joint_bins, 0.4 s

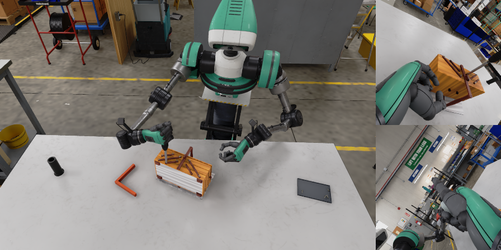R joints 78 18 -20 33 133 -107 15, 568 -151 366, -79 58 21, 61 78 12, 0, tips 67 95 79, 21 33 69, 5 30 60, -11 28 56, -27 35 67. L joints 23 34 -20 119 59 -49 66, 511 37 163, 0 -93 -36, -98 -6 17, 4, tips 18 -33 106, 18 -61 108, 6 -43 74, -10 -40 66, -22 -39 60. Torso joints 204. Base. Camera 1273 101 1053, -70 -19 -69, -26 97 -1

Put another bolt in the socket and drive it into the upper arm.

128 128 128 127 128 127 127 0 128 128 128 128 128 128 128 128 128 128 128 128 128 128 128 128 128 128 128 128 128 128 11 128 128 128 128 128 128 128 128 128 128 128 128 128 128 128 128 128 128 128
